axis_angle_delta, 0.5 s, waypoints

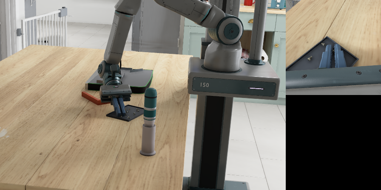R 361 -365 18, 81 34 -48, 38 -92 -1, 6. Base. Camera 1964 -151 581, -95 -8 -29, -10 99 4

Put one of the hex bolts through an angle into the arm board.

position: -0.2 0.0 2.4; rotation: 0.41 0.42 -0.81 4.8; gripper: 0.0
base: 0.0 0.0 0.0
